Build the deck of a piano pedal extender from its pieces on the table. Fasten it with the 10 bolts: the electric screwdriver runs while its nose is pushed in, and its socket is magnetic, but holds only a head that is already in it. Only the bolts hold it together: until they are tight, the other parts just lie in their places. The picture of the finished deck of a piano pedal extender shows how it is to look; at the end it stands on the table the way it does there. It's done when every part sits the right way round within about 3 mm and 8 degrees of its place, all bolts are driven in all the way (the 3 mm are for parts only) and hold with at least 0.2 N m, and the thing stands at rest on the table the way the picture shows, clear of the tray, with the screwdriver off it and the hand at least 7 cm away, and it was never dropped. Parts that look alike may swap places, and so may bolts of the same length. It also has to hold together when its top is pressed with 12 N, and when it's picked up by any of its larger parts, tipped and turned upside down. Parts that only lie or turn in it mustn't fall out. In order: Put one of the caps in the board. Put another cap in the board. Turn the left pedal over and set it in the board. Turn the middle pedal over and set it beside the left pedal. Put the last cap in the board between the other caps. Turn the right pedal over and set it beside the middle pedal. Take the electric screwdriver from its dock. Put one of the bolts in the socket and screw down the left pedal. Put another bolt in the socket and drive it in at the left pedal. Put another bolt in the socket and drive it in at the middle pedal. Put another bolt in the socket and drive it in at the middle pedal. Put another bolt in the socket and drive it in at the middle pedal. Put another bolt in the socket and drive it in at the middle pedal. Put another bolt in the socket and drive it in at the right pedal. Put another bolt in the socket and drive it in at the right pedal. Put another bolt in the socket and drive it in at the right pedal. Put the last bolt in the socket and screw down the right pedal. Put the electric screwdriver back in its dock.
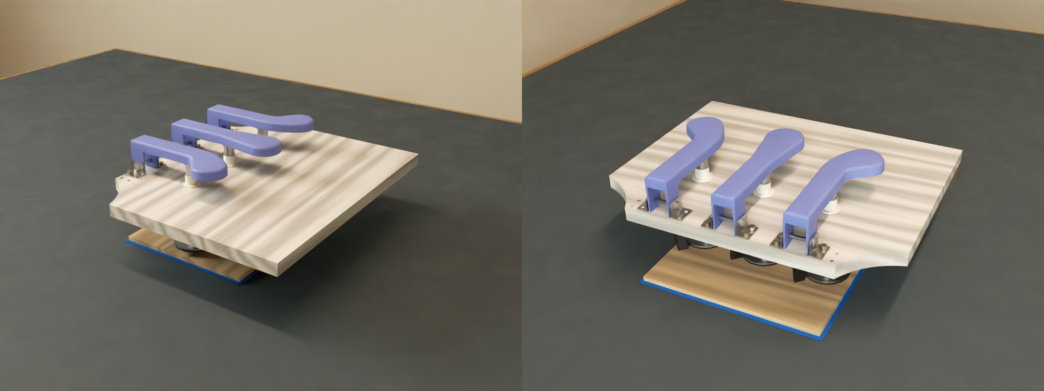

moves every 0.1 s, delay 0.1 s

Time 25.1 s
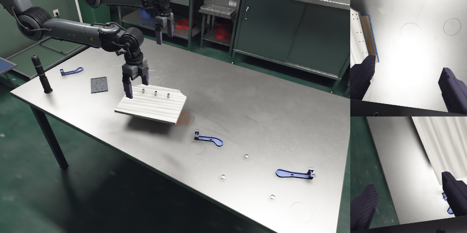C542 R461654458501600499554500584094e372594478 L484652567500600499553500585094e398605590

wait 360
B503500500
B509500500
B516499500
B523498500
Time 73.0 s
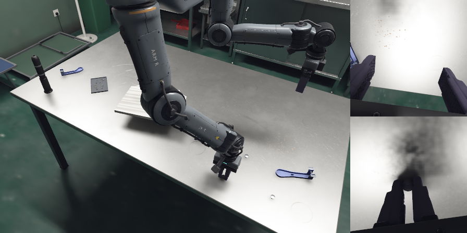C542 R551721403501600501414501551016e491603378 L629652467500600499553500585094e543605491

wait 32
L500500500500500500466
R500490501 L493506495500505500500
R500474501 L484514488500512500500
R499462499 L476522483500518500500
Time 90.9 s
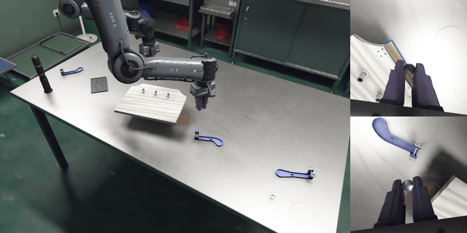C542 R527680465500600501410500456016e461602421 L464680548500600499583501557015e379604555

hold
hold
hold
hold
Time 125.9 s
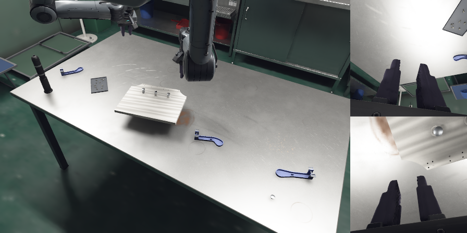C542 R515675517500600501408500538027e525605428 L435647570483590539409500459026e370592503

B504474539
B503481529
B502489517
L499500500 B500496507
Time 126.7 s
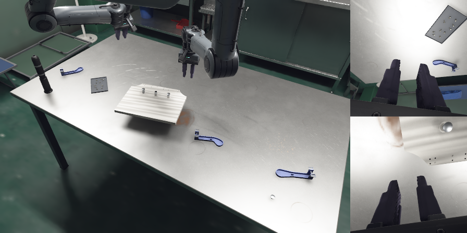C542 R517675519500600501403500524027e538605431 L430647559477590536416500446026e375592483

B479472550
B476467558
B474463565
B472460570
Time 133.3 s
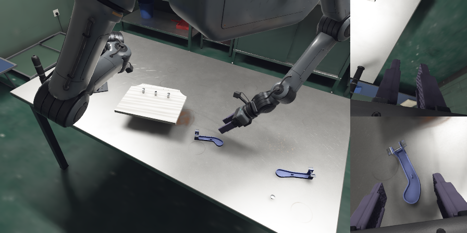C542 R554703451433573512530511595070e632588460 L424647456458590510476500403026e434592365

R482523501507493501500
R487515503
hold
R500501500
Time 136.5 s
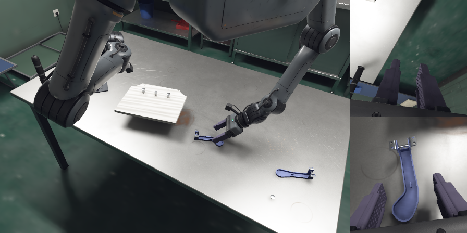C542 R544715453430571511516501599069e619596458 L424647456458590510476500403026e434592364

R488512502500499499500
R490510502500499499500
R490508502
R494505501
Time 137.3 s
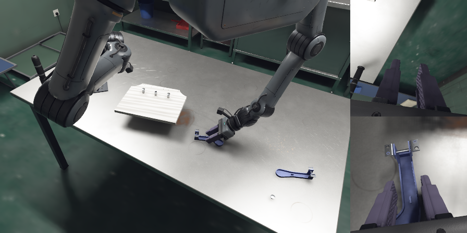C542 R539720454431571510514501599037e611600456 L424647456458590510476500403026e434592364

R501502500
hold
hold
hold
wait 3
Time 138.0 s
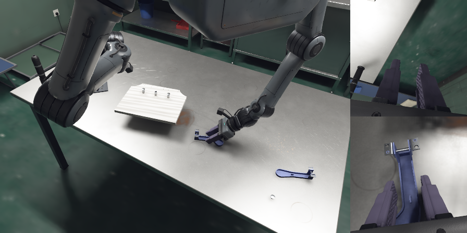C542 R539721454431571510514501599037e611600456 L424647456458590510476500403026e434592364

hold
R500500500500500500463
hold
hold
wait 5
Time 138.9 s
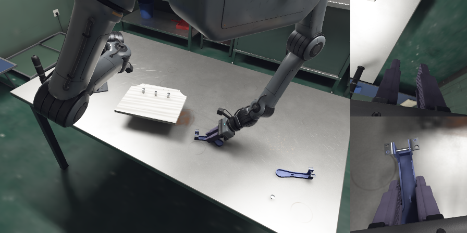C542 R539721454431571510514501599024e611600456 L424647456458590510476500403026e434592364

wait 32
R500496500 L503501501500503500533
R500484500 L514503504500515498500
R500472501499500501500 L527505508500528496500
R501462502497502502500 L536507510500537496500
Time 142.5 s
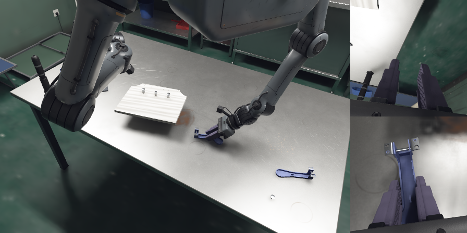C542 R539714454431571509515502599024e617597460 L430648458465592519455501411043e446596360

R497458506493504504500 L538507511502541498500
R492461513483509508500 L538506510504542500500
R489466521474513512500 L538506510506542502500
R487470525468515513500 L539506510509542504500e558494498
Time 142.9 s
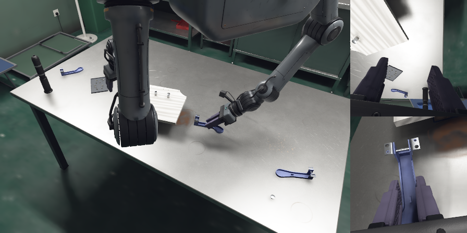C542 R536697459424565502526527593024e628589467 L447651461484590540411504455059e484600355

R487473527464515513500 L540506510511542506500
R487475526461514512500 L540505510512542508500e501496489
R487474528460512511500 L541505510514541509500
R487474528460510509500 L541505510517539511500
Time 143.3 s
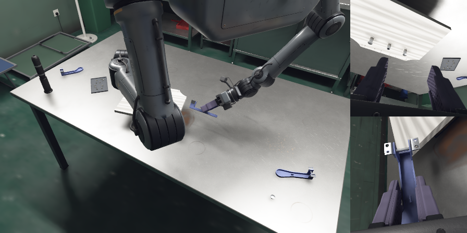C542 R531687469414549489533572561024e629586471 L462653464503582557400497509059e490598352

R487474528459508507500 L541505510519538512500e474497486
R487474527458506506500 L541504509520537514500
R488474528458504504500 L541503510523535515500
R488474528458502503500 L540504509525533516500
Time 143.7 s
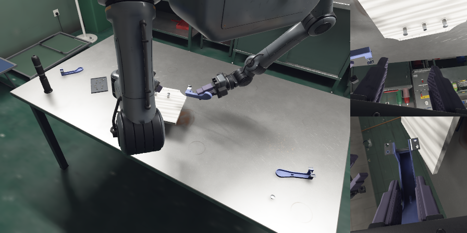C542 R525673483407525473527596495024e622587478 L481656469527563572428464559059e477596346

R488474528459500502500 L540504510526530517500
R490478523465499501500 L540506514527526517500e488506514
R493484518474498500500 L539509518525522515500
R497492509486498500500 L534512525517514510500
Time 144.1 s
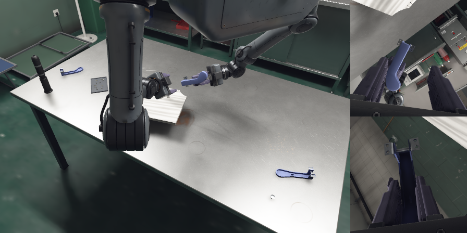C542 R521663494407506464526581447024e610588485 L498659475545542579467426559059e471599352

L527515531508507506500
L521514529503503503500
L514511522
L507506511
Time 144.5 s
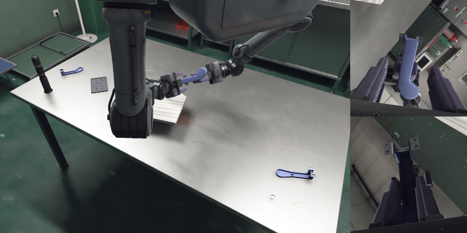C542 R521663495407505463526579444024e609588486 L507664486548538579475420554059e473603363

hold
L500500500
hold
hold
hold
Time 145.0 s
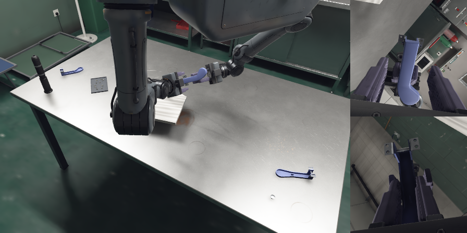C542 R520663495407505463526579444024e609588486 L508665488548539579475420555059e474603366

hold
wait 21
L502502504500500500477
L506506512
L508508517500501499500
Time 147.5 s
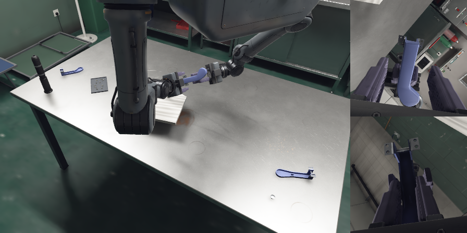C542 R520663495407505463526579444024e609588486 L509666489548539579475420555059e474604367

L507507515
L506506512
L506506510
L505504508
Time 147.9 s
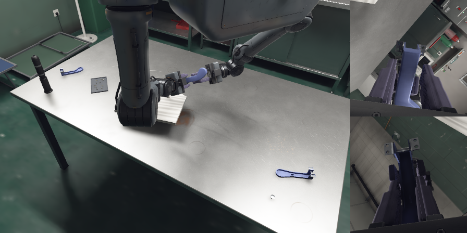C542 R520663495407505463526579444024e609588486 L512669496549538578475420555036e475605376

hold
hold
L500500499
hold
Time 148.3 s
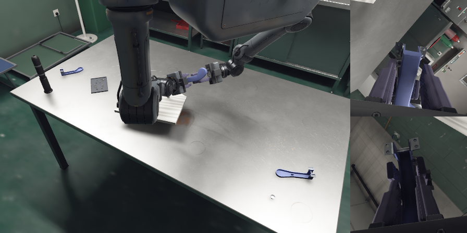C542 R520663495407505463526579444024e609588486 L513669497549538578475420555036e476605377

hold
hold
L500500500500500500463
hold
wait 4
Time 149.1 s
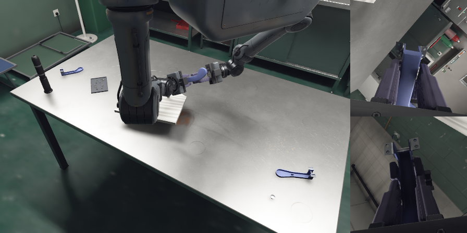C542 R520663495407505463526579445024e609588486 L513669497549538578475420555023e476605377

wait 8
R500500500500500500516
hold
hold
hold
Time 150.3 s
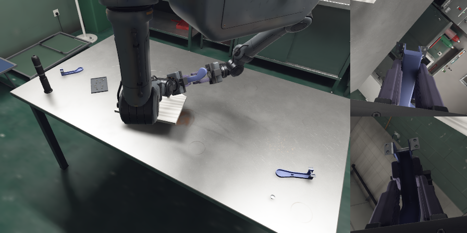C542 R520663495407505463526579444040e609588486 L513669497549539578475420555023e476605377

hold
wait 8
R507500502
R518499507
R529498512
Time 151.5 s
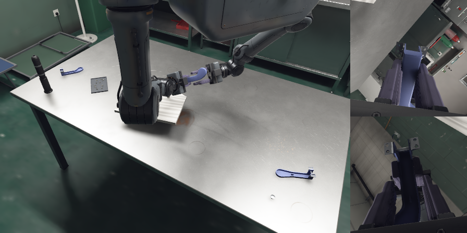C542 R522663496407505463526579444040e610587486 L513669497549539578475420555023e476605377

R537498514
R535498513
R528498511
R518498507
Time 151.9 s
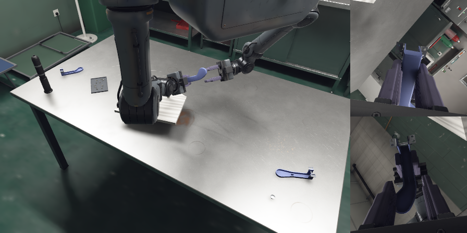C542 R536662501407505463526579444040e614584488 L513669497549539578475420555023e476605377

R507499503
hold
hold
hold
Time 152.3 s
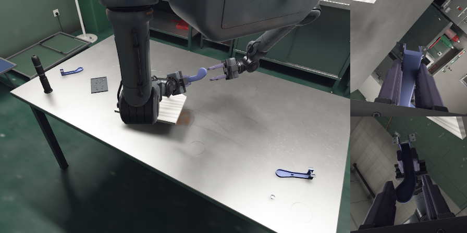C542 R540661503407505463526579445040e615583489 L513669497549539578475420555023e476605377

hold
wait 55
R504501504497502495500 L493501497500502506500
R510505514491505484500 L480505492500508519500e484499492
R517508523486509474500 L468508486501514530500
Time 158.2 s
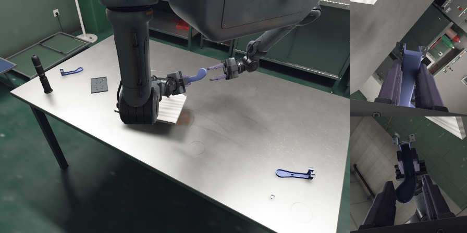C542 R541662503407507464528577443040e617582489 L512670497548540578478420555023e475605377

R521510529483514469500 L460508483501519536500
R524511531482518467500 L457508480500523537500
R525511532482521467500 L455509479499526537500
R525510533483524468500 L454509479498529535500e454487505
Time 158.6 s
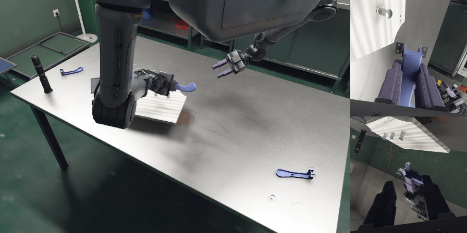C542 R550666517413544478540538417040e632576484 L492673489540566563544425550023e452601374

R527510533485527469500 L454508479496531533500
R528509533487530471500 L454508479495533531500
R528509533489533473500 L453508478494534529500
R526508529492531476500 L453508477492536527500
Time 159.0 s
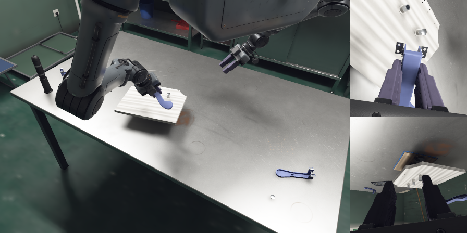C542 R560670530432573495516507401040e637572483 L474676481529584545587457524023e438596377

R521506523495526482500 L453507477490538524500
R514503517498519488500 L453506479488539521500e477483527
R506502507499509494500 L453506478487540519500
R501501501 L458506479486537515500
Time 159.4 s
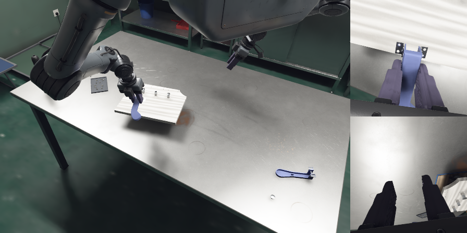C542 R569673541456589510477499403040e637572483 L454678472513597521596493472023e424588387

L465504483487531511500
R500500500 L477502490491521507500
L490501495495510503500
hold
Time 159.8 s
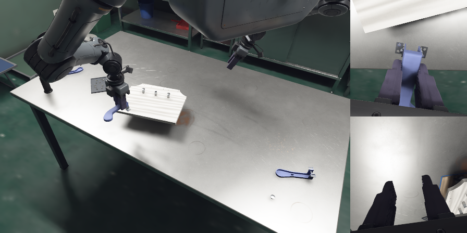C542 R569673542458590510475499403040e637572483 L439680465500600501574501432023e419582396

hold
hold
hold
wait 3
B499496493
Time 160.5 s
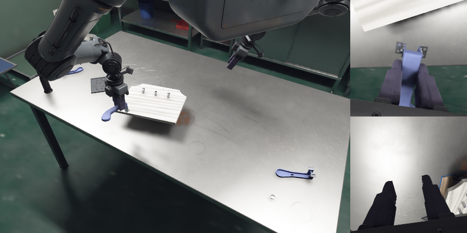C542 R569673542458590510475499403040e637572483 L439680465499600500572500431023e419582397

B497487479
B495478462
B492470449
B490464440
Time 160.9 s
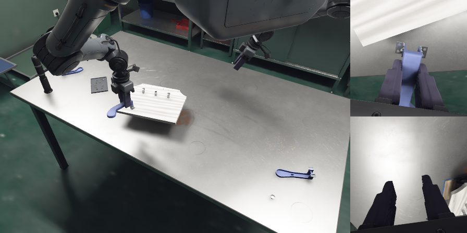C542 R587673540459590514467499405040e653572474 L451680474499600500566500425023e428582411

B489461433
B489460431
B489461434
B490465440
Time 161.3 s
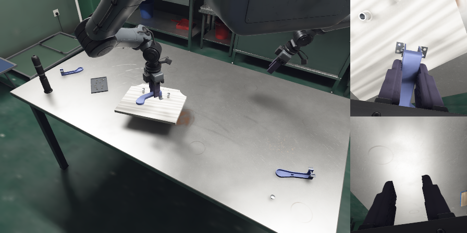C542 R632673529462590522449499414040e683572451 L485680493499600500550500413023e450582436

B492471450
B495479463
B497488479
hold
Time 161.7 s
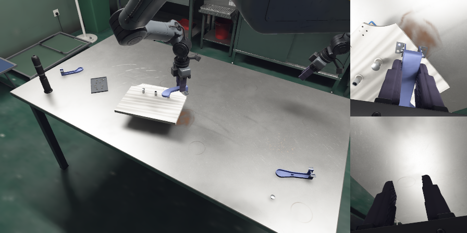C542 R661673516466590527437499422040e698572435 L510681501499600500537500407023e464582448

hold
hold
hold
hold
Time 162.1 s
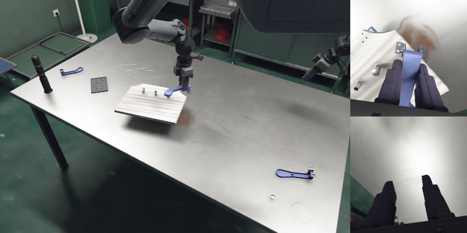C542 R660673516466590527437499422040e698572435 L510680501499600500537500407023e464582447

L500500500
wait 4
L500500500
hold
hold
hold
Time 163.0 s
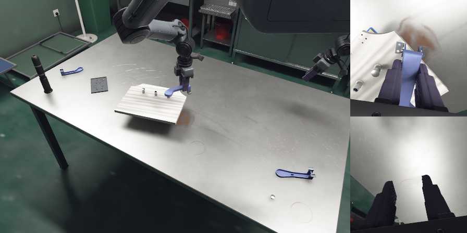C542 R661673516466590527437499422040e698572435 L510681501499600500537500407023e464582447

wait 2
L499499501500498500500
L492497510500487500500
L483496522500473500500
L476493531500462500500
L473493535500456500500
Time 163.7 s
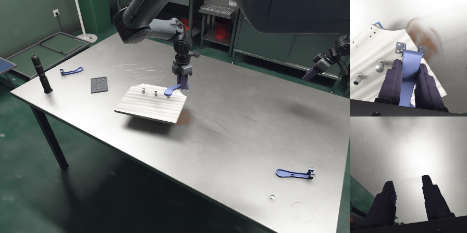C542 R661673516466590527437499422040e698572435 L506680505499600500555500417023e465582448

L475498533500458500500
L479505528500464500500
L487514517500478501500
L495520507500492501500
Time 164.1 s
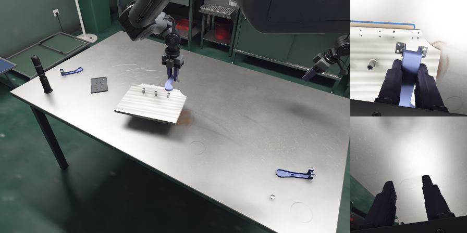C542 R661673516466590527437499422040e698572435 L494680520500600499595499469023e471582455

L500515501
L500505500
hold
hold
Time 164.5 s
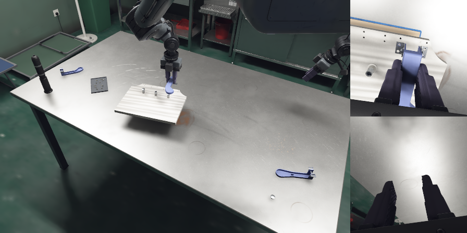C542 R661673516466590527437499422040e698572435 L494685521500600499596500471023e473583456

hold
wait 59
L500501500
L500509500
L500516499499500501500
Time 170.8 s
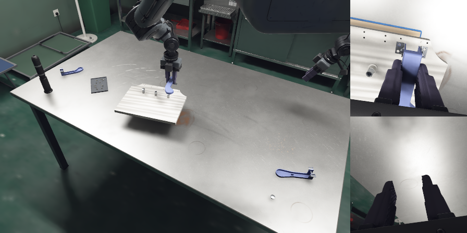C542 R661673516466590527437499422040e698572435 L493686521500600499596500471023e473583456

L500517499
L500514500
L499511500
L500509499
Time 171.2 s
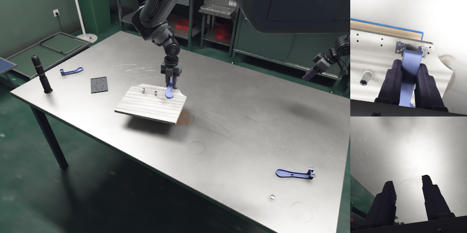C542 R661673516466590527437499422040e698572435 L493694521499600498596501471023e478584458

L501506500
hold
L499500501
L499501500
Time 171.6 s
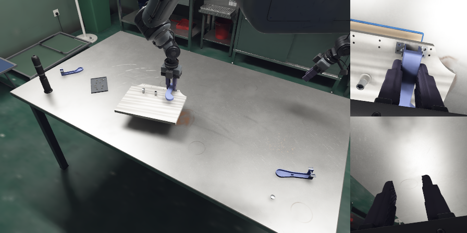C542 R661673516466590527437499422040e698572435 L493696521499600498596501471023e480584459

hold
hold
L500500500
L500501500
hold
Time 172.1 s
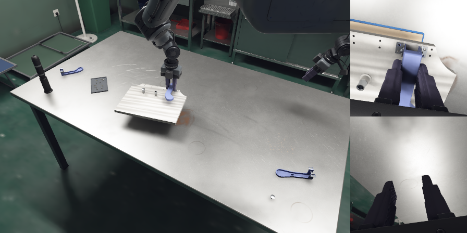C542 R661673516466590527437499422040e698572435 L493696521499600499596501471023e480584459

hold
L500501500
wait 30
L500501500500500500515
hold
hold
hold
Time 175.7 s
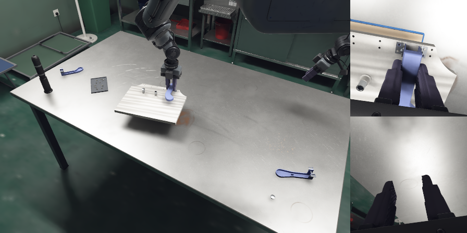C542 R661673516466590527437499422040e698572435 L493696521499600499596501471024e480584459

hold
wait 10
L500499500
L501491500
L500480501e488500492
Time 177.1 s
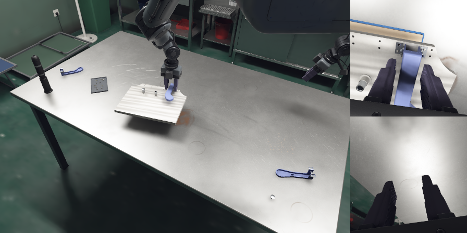C542 R661673516466590527437499422040e698572435 L494695521499600498596501471038e479584459

L500472505
L503468509
L504471512
L503479510
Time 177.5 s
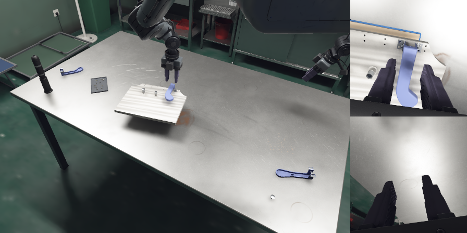C542 R661673516466590527437499422040e698572435 L495682524499600499596501471038e474582458

L502489505
hold
hold
L500500500
hold
